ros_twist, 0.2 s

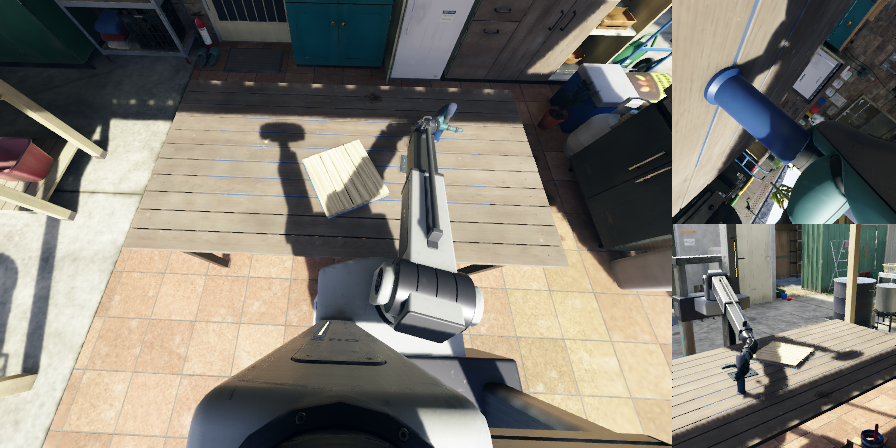R 818 -340 116, 3 -99 -11, 99 5 -15, 93, tips 15 -10 122, 21 103 119, 4 105 123, -12 106 119, -28 101 98. Base. Camera 10 172 884, 36 1 -93, 3 -100 0

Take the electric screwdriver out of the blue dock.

twist: {linear: {x: -0.002, y: -0.025, z: 0.001}, angular: {x: 0.00, y: 0.00, z: 0.00}}
gripper: {position: 0.093}
thumb: {thumb_x: 0.000, thumb_y: 0.000, thumb_z: 0.000}
index: {index_x: 0.000, index_y: 0.000, index_z: 0.000}
middle: {middle_x: 0.000, middle_y: 0.000, middle_z: 0.000}
ring: {ring_x: 0.000, ring_y: 0.000, ring_z: 0.000}
little: {little_x: 0.000, little_y: 0.000, little_z: 0.000}
cmd_vel: {linear: {x: 0.000, y: 0.000}, angular: {z: 0.00}}
